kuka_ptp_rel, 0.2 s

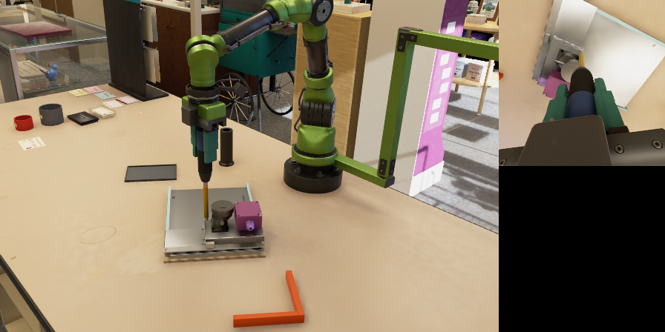R joints -30 18 -32 93 -15 86 -28, 412 33 216, -1 0 -100, 0 -100 0, 32. Camera 991 820 658, -60 -67 -44, -75 66 2

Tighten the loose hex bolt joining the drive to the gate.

PTP_REL {A1 0.07, A2 0.05, A3 0.02, A4 0.42, A5 0.27, A6 -0.58, A7 0.09}
GRIP(21.5)
